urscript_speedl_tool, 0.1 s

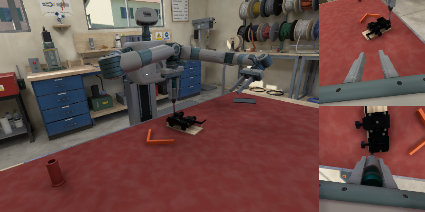R 59 319 1003, 0 100 0, -82 0 -57, 34. L 417 312 1020, -76 55 -34, -41 0 91, 40. Base. Camera 481, -2 35 94, 100 7 0

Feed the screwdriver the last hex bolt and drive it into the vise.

speedl(in_tool([0.004, -0.002, 0.000, 0.00, 0.00, 0.00]), a=5) # right
rq_move(255) # right
speedl(in_tool([0.000, 0.000, 0.000, 0.00, 0.00, 0.00]), a=5) # left
rq_move(176) # left
set_base([0.000, 0.000, 0.00])
